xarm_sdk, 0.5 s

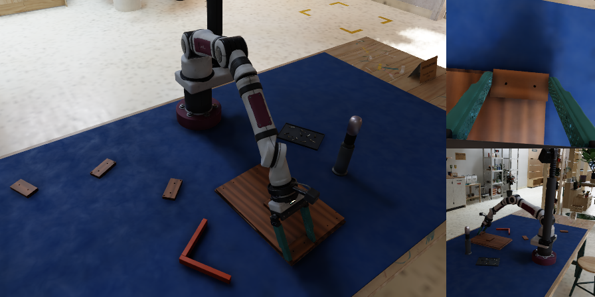R 641 -93 32, 50 4 -86, 8 -100 0, 75. Camera 923 -510 741, -63 42 -65, 55 83 1
arm.set_servo_cartesian([641.4, -93.2, 31.7, 179.8, -30.1, 4.4])
arm.set_gripper_position(794)

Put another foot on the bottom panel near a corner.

arm.set_servo_cartesian([624.7, -86.7, 52.1, 182.4, -30.0, 5.1])
arm.set_gripper_position(688)
